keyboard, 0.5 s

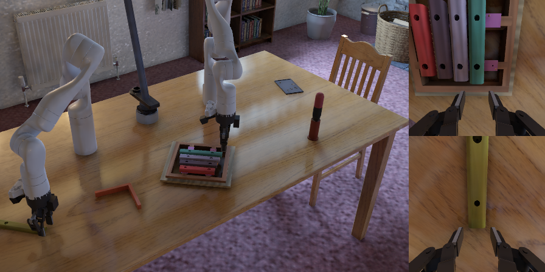R -496 1093 1125, 0 100 0, 19 0 98, 48. L 94 1034 1524, 1 100 0, 12 0 99, 42. Camera 1126, 1 55 84, 100 -2 0

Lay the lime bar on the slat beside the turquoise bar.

R> a1 f6 s1
